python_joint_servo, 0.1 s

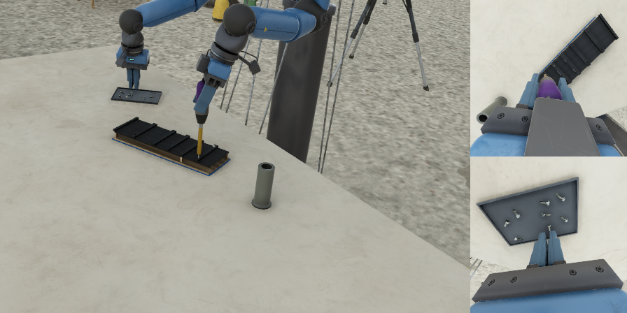R joints -2 -1 78 -9 -86 135, 380 -241 31, -14 -17 -98, 75 -66 1, 7. L joints 14 -2 105 14 -89 -45, 475 259 181, 29 -18 -94, -54 -84 -1, 38. Torso joints 816. Base. Camera 1222 1280 735, -57 -67 -48, -79 61 9
right.servo_j([-0.036, -0.014, 1.356, -0.162, -1.495, 2.357])
right.gripper.move(0.007)
left.servo_j([0.249, -0.038, 1.835, 0.251, -1.550, -0.790])
left.gripper.move(0.038)
torso.move(0.816)
base.move(0.000, 0.000, 0.000)

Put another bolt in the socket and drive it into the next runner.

right.gripper.move(0.009)
left.servo_j([0.246, -0.042, 1.837, 0.250, -1.547, -0.787])
left.gripper.move(0.028)
